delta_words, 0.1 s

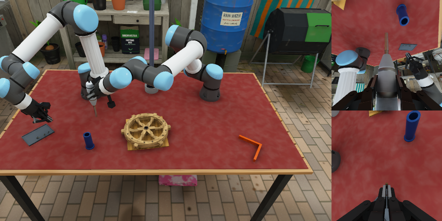R -593 855 896, 34 90 26, 4 26 -96, 2. L -323 675 886, -62 65 45, -60 -1 -80, 37. Camera 1001, 2 65 76, 100 -4 0

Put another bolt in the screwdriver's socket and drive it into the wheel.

R right 37 up 1 near 10 tipaway 3 ccw 7 tipright 9 close 1 L up 1 tipaway 0 close 10
